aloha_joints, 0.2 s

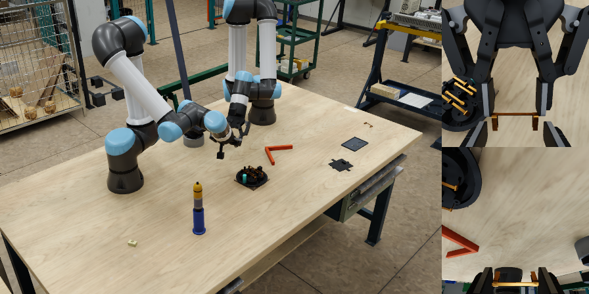R joints 17 -5 135 119 48 72, 285 -42 139, -34 60 -72, -87 -50 0, 49. L joints 41 0 149 189 78 -15, 262 -3 135, 33 -57 -75, -87 -49 -1, 59. Camera 1393 -1133 1067, -62 59 -52, 68 73 0
[0.719, 0.005, 2.602, 3.304, 1.357, -0.259, 0.69, 0.299, -0.081, 2.359, 2.076, 0.839, 1.263, 0.57]

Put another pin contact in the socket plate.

[0.717, -0.016, 2.605, 3.286, 1.356, -0.260, 0.69, 0.299, -0.081, 2.359, 2.076, 0.839, 1.263, 0.52]
